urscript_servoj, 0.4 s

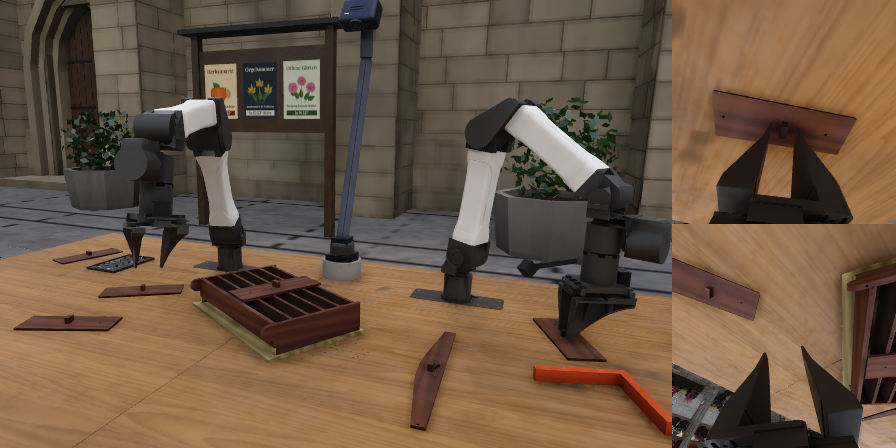R joints 16 22 77 69 90 -38, 437 -220 122, 19 5 -98, -80 58 -12, 43. L joints -64 8 120 53 90 44, 199 514 21, 0 -1 -100, -95 -32 0, 31. Camera 1119 433 368, -91 -37 -19, -38 93 1
servoj([0.2818, 0.3878, 1.3502, 1.2104, 1.5775, -0.6706]) # right
rq_move(107) # right
servoj([-1.1179, 0.1364, 2.0874, 0.9258, 1.5658, 0.7753]) # left
rq_move(151) # left

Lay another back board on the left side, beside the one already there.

servoj([0.1253, 0.4182, 1.3501, 1.1766, 1.5720, -1.3143]) # right
rq_move(97) # right
